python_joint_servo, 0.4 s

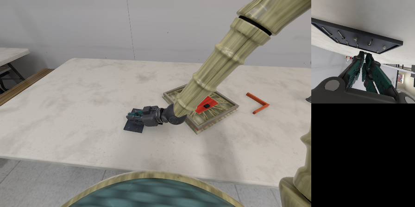R joints 141 5 32 140 -52 41 -9, 477 164 808, 16 88 -44, -98 18 0, 6. Torso joints 411. Base. Head 6 44. Camera 132 9 1263, 71 8 -70, 11 -99 0
arm.servo_j([2.467, 0.083, 0.556, 2.439, -0.907, 0.713, -0.155])
arm.gripper.move(0.006)
torso.move(0.411)
base.move(0.000, 0.000, 0.000)
head.move(0.109, 0.775)

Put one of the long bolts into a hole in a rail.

arm.servo_j([2.471, 0.267, 0.660, 2.337, -1.172, 0.234, 0.236])
